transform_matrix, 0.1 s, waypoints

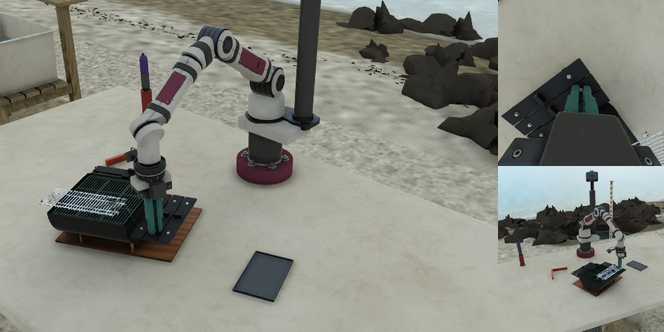R 497 72 91, 0 0 -100, 96 -27 0, 7. Camera 1178 902 839, -68 -55 -49, -64 77 1
matrix: 0.274 0.962 -0.001 0.497 0.962 -0.274 0.004 0.072 0.003 -0.002 -1.000 0.091; gripper: 0.007

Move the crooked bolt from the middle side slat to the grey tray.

matrix: 0.262 0.965 -0.001 0.498 0.965 -0.262 0.003 0.075 0.003 -0.002 -1.000 0.094; gripper: 0.008
